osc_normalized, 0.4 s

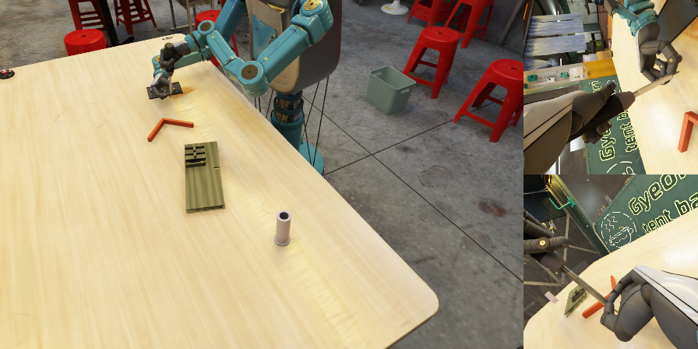R 545 -65 61, -33 92 -20, 94 33 -3, 0, tips 18 38 106, 19 51 107, 6 45 63. L 573 2 202, 70 44 -56, -60 79 -13, 0, tips 67 -96 78, 21 -32 74, 5 -29 64. Base. Camera 839 1181 833, -36 -61 -71, -87 50 1

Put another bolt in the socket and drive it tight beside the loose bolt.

[0.004, 0.005, 0.011, 0.000, 0.000, 0.000, 1.00, 0.000, 0.000, 0.000, 0.000, 0.000, 0.000, 0.000, 0.000, 0.000, 0.042, -0.062, 0.016, 0.025, -0.110, -0.380, 1.00, 0.000, 0.000, 0.000, 0.000, 0.000, 0.000, 0.000, 0.000, 0.000, 0.000, 0.000, 0.000]
